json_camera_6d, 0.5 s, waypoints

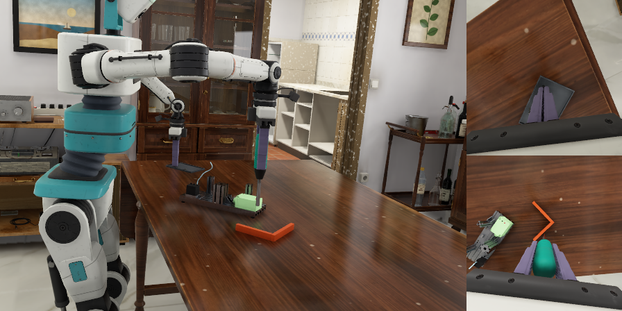R 77 22 1391, -6 97 21, 8 22 -97, 37. L -260 34 2176, -7 97 21, 3 -21 98, 2. Base. Camera 1292, 7 -97 -21
{"right": {"position": [0.077, 0.022, 1.391], "rotation": [0.995, 0.044, 0.092, 0.080, 0.220, -0.972], "gripper": 0.037}, "left": {"position": [-0.260, 0.034, 2.176], "rotation": [-0.997, -0.075, 0.018, 0.034, -0.210, 0.977], "gripper": 0.002}, "base": [0.000, 0.000, 0.000]}

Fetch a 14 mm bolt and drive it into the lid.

{"right": {"position": [0.076, 0.021, 1.391], "rotation": [0.995, 0.043, 0.092, 0.080, 0.219, -0.972], "gripper": 0.000}, "left": {"position": [-0.238, 0.030, 2.141], "rotation": [-0.865, -0.164, 0.474, 0.497, -0.150, 0.855], "gripper": 0.000}, "base": [0.000, 0.000, 0.000]}
